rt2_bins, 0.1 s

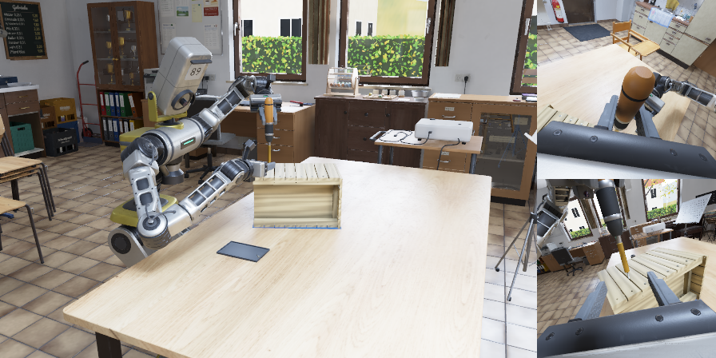R 391 -5 253, 16 98 -11, 99 -16 -1, 70. L 405 42 397, 37 -78 -51, -90 -43 0, 30. Base. Camera 846 -1459 662, -27 92 -29, 96 28 0

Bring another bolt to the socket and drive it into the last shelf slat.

0 128 127 128 128 128 128 93 128 128 122 128 128 128 254 128 128 128
